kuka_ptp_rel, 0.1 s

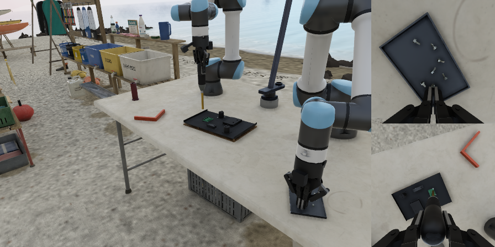R joints 27 0 98 98 90 42, 433 -81 290, 0 0 -100, -26 -97 0, 36. L joints -30 26 109 138 89 -26, 626 585 29, 5 0 -100, -6 100 0, 3. Camera 1263 898 590, -54 -73 -41, -79 61 -6

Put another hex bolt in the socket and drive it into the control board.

R: GRIP(20.6)
L: PTP_REL {A1 0.00, A2 -0.33, A3 -0.11, A4 -0.42, A5 0.00, A6 0.00}
L: GRIP(2.9)
